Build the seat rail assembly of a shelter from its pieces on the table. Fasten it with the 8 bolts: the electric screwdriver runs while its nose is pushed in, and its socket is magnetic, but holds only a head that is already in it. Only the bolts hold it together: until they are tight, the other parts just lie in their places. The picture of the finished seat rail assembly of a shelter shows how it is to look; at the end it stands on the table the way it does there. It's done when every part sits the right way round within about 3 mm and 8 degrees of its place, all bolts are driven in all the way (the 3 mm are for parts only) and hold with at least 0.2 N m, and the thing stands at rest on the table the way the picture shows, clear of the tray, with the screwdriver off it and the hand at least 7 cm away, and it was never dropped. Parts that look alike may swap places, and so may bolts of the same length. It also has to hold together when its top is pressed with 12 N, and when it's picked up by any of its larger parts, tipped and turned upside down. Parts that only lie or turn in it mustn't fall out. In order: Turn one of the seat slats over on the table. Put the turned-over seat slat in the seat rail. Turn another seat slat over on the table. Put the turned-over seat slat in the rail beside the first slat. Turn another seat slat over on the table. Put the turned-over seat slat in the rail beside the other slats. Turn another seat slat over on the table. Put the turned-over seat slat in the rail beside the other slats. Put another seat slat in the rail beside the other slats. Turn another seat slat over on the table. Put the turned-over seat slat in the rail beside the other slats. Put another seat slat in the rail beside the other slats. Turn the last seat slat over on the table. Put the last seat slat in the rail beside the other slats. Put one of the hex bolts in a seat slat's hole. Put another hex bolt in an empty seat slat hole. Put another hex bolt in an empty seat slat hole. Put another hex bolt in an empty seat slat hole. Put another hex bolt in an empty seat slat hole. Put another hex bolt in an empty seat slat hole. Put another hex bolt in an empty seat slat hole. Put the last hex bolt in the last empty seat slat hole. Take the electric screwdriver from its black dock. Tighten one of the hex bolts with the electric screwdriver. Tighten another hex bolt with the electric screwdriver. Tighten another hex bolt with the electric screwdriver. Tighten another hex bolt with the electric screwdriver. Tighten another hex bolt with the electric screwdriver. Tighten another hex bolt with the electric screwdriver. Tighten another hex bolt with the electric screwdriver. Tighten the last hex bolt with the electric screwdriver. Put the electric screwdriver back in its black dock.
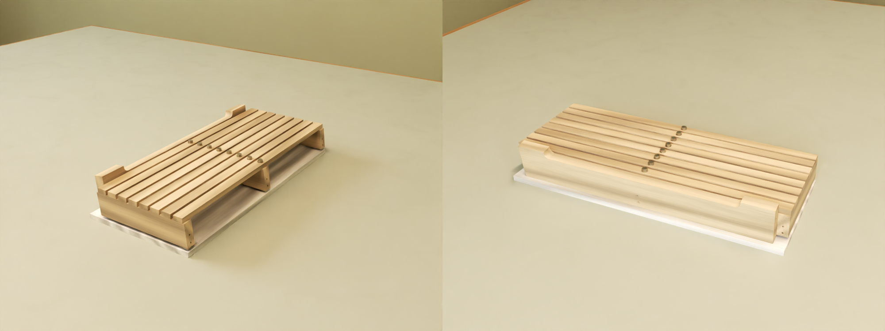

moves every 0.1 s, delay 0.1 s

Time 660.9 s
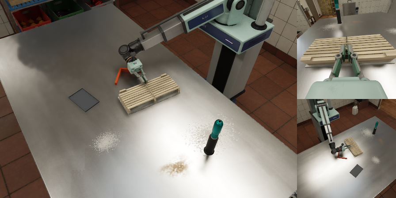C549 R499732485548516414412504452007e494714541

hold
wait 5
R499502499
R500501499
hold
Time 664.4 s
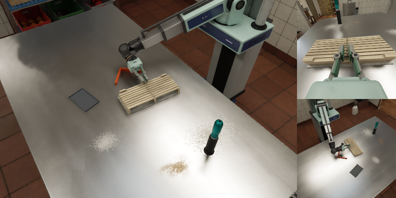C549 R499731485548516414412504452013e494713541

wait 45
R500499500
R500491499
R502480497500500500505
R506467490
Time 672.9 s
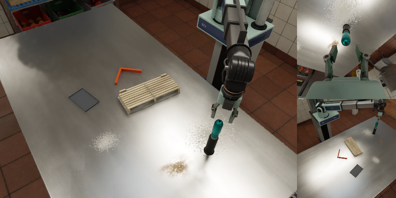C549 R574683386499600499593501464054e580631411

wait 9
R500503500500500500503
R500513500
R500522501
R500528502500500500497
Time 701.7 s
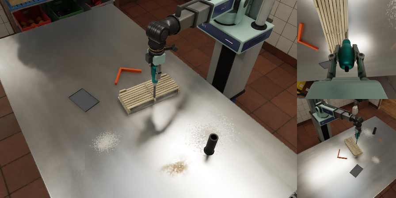C549 R513698459499600499548500413034e530644479

hold
hold
hold
hold
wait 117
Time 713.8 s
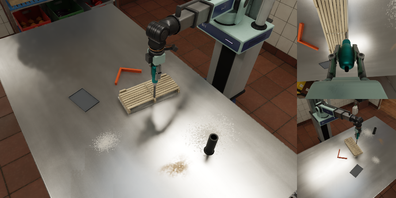C549 R513698460499600499548500413034e530644479

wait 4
R500503500
R500499500
R502498501500500501500
R505499503499500503500
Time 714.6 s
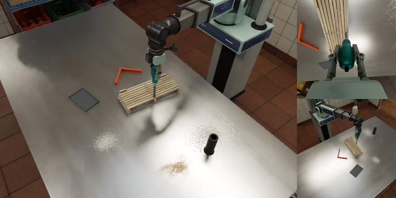C549 R513697459499600499548500413034e530644479

R510501506497500506500
R515502509495500510500
R519503511493500513500
R522504513492500515500
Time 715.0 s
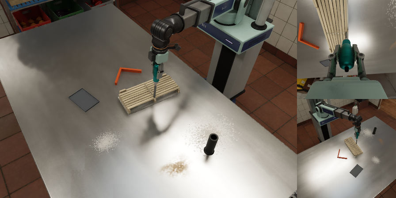C549 R516697461492600496548500413034e536644483

R523505513492500516500
R522506513492500515500
R520506512493500514500
R517506511494500512500
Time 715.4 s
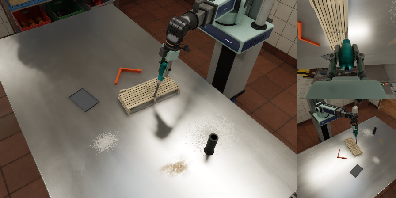C549 R524698466471595484548500413034e557649496

R514506508495500510500
R511505506497500507500
R508500504498500505500
R505492501
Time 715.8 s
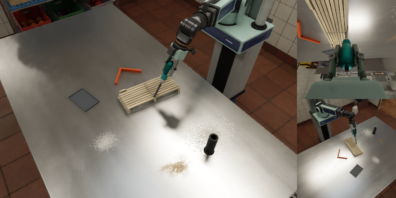C549 R529700468461589478549500413034e566653502

R499486499501500499500
R491485497503500495500
R483485495505500490500
R475486493507501485500
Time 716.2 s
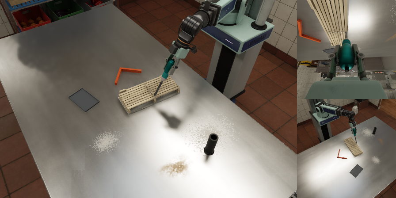C549 R528696468463591480549501413034e562648499

R471486491509500482500
R469487490510500481500
R471487490509500482500
R475488491508500484500
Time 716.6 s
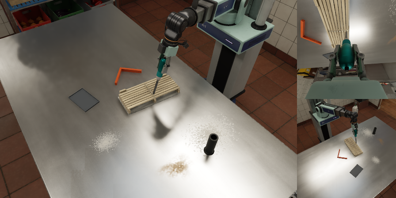C549 R518692465482598490548500412034e542641489

R480489493506500488500
R486492495505500491500
R491494498
hold
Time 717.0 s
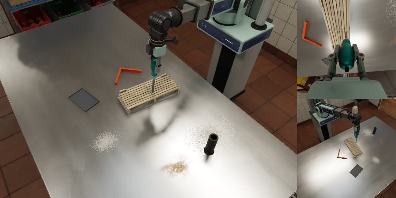C549 R512689463496600497548499412034e530637483

hold
hold
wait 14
R500499500500500499500
hold
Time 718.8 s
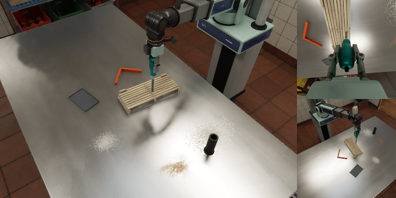C549 R511689463497600498548499412034e529637482

hold
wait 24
R501501501
R501504501
R501507501
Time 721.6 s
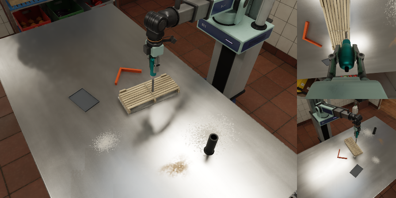C549 R511689463498600498548499412034e529637483

R501508501
R501508501
R501508501
R501507501
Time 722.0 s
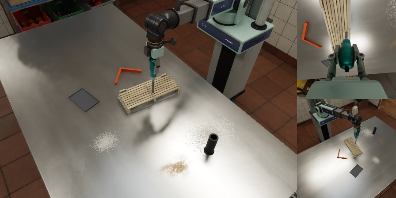C549 R511692463498600498548499412034e529640483

R500505501
R500503501
hold
R500501500
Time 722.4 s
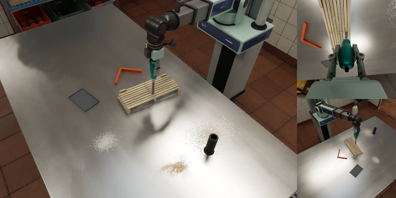C549 R511694463498600498548499412034e529642483

R500500500
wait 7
R500498500
hold
hold
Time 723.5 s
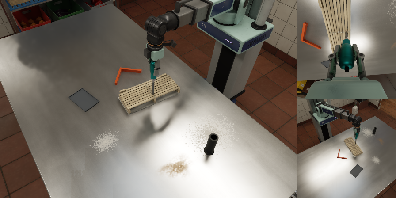C549 R511694463498600498548499412034e529642483

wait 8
R500500501
R500502501
R500504500
R500505500
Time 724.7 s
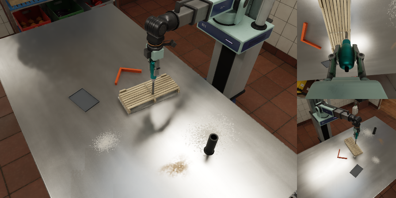C549 R511695463498600498548499412034e529642483

R500505500
hold
hold
hold
R500503500
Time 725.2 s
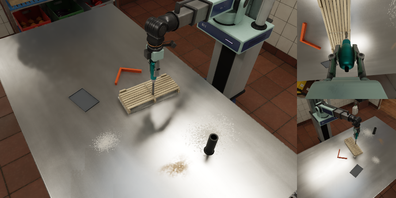C549 R511696463498600498548499412034e529643483

hold
hold
hold
R500503500
hold
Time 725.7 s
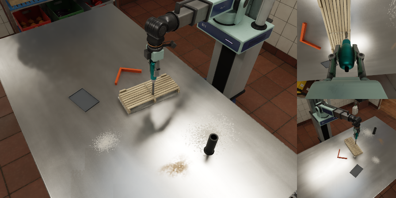C549 R511696463498600498548499412034e529643483

hold
hold
R499503500
hold
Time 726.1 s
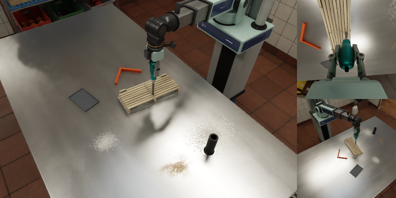C549 R511696463498600498548499412034e529643483

hold
hold
hold
hold
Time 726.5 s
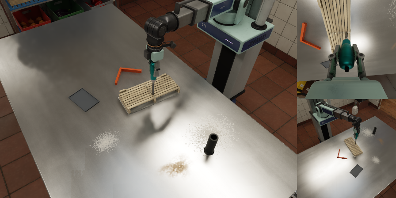C549 R511696463498600498548499412034e529643483

hold
R500503500
R500504500
hold
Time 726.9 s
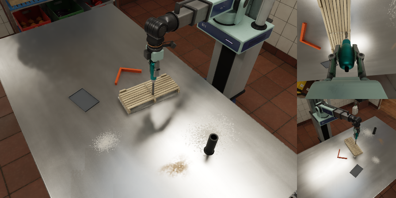C549 R511696463498600498548499412034e529643483

R500504500
R500504500
hold
R500504500
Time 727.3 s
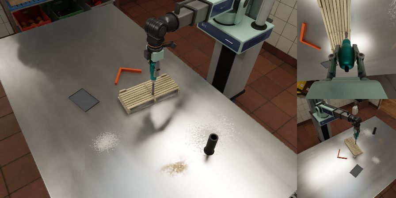C549 R511696463498600498548499412034e529643483

R500505500
hold
hold
hold
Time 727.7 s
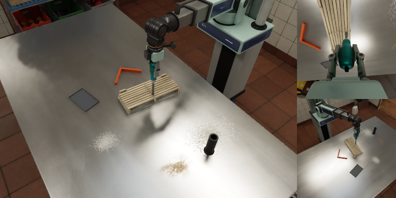C549 R511697463498600498548499412034e529644483

hold
R499504500
R499505500
hold
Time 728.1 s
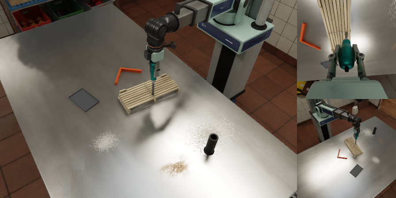C549 R511697463498600498548499412034e529644483

hold
R500504500
hold
R500505500
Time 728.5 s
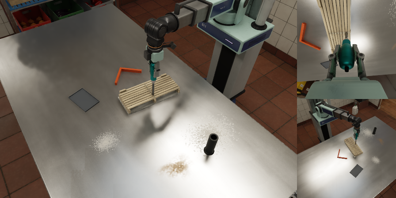C549 R511697463498600498548499412034e529644483

hold
hold
hold
hold
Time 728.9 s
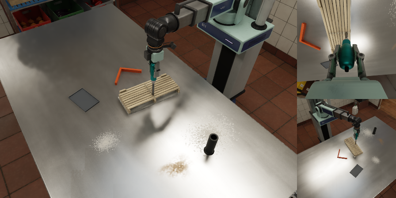C549 R511697463498600498548499412034e529644483

hold
hold
R500505500
hold
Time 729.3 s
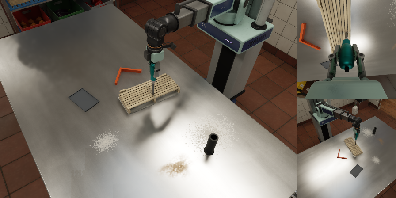C549 R511697463498600498548499412034e529644483

hold
hold
hold
hold
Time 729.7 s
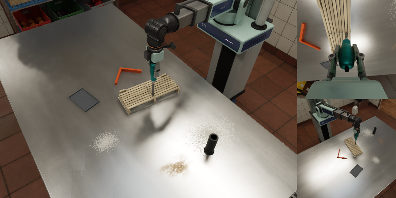C549 R511697463498600498548499412034e529644483

hold
R499505500
hold
hold
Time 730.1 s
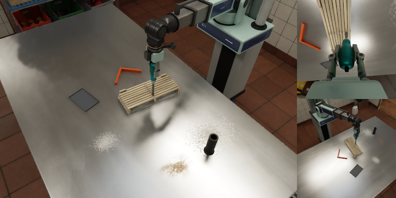C549 R511698463498600498548499412034e529645483

hold
hold
hold
hold
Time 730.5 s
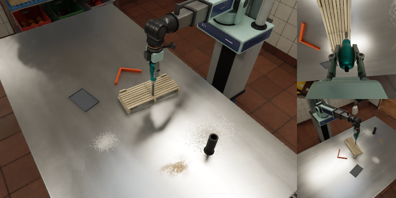C549 R511698463498600498548499412034e529645483

R500505500
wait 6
R500504500
hold
hold
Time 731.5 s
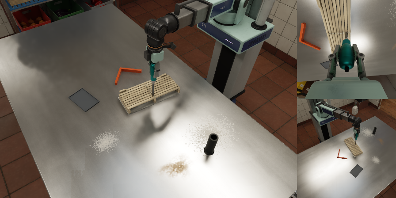C549 R511698463498600498548499412034e529645483

hold
hold
hold
hold
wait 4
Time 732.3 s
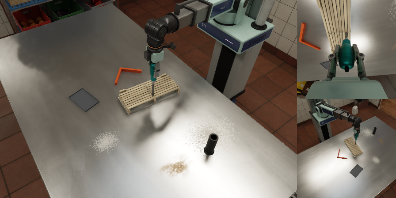C549 R511698463498600498548499412034e529645483

hold
hold
hold
hold
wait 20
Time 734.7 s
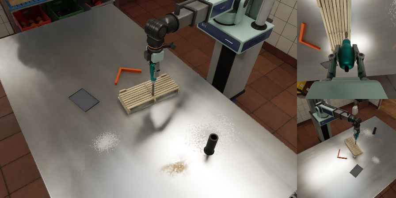C549 R511698463498600498548499412034e529645483

hold
hold
hold
hold
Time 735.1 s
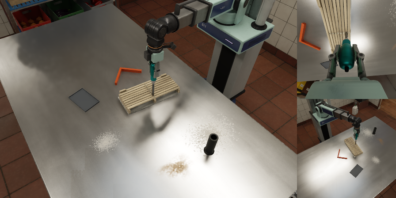C549 R511698463498600498548499412034e529645483

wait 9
R500502500
R500499501
R502498502500500502500
R506499504498500505500
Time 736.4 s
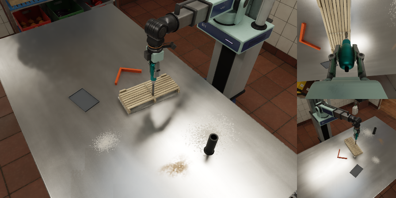C549 R511697463498600498548499412034e529644484

R511501506496500508500
R515502508494501511500
R519503510493501514500
R521504512492500516500
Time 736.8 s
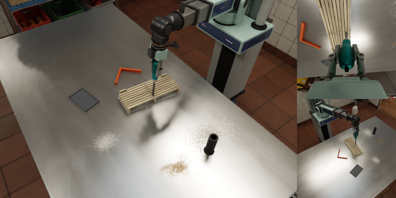C549 R515697465488599493548499412034e540645490

R522505513492500517500
R521506513492500516500
R519506511493500514500
R517506510494500512500
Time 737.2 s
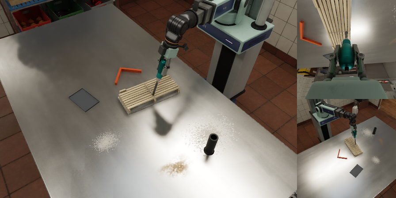C549 R522698469472594484548499412034e553648498

R513505508495500509500
R510504506496500507500
R506499504498500505500
R502492502
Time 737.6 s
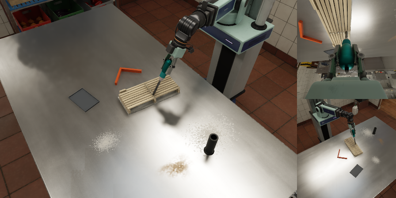C549 R527700472460589477548499413034e565653506

R498487500501500499500
R493485498502500496500
R487486495504500492500
R481488493507500488500
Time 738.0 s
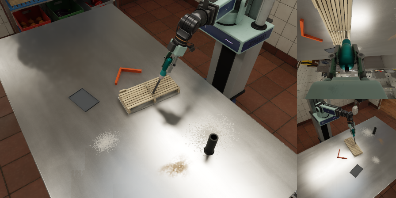C549 R526696472461589478548499413034e562649504

R476488492509500485500
R473487492509500483500
R474485492509500483500
R476485492509500484500
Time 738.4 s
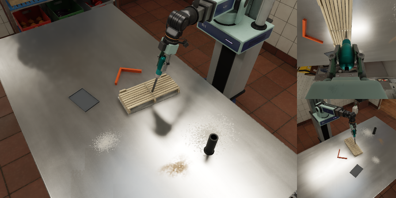C549 R518692469477597487548500412034e544642495

R479487493508500486500
R483490493506500489500
R487493495504500492500
R491495497503500494500
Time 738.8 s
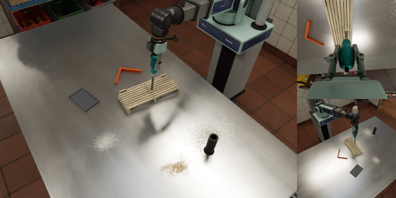C549 R512689467492600495548500412034e533638488

hold
R498498499
hold
hold
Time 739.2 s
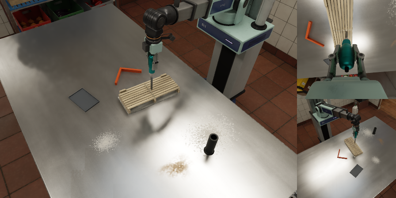C549 R509688466497600498548499412034e528636486

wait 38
R500502501
R501506501
R501509501
R501510501
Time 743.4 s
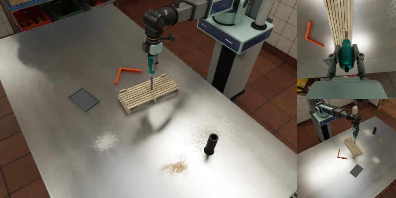C549 R509689466497600498548499412034e528637486

R501509500
R500508500
R500507500
R500506500
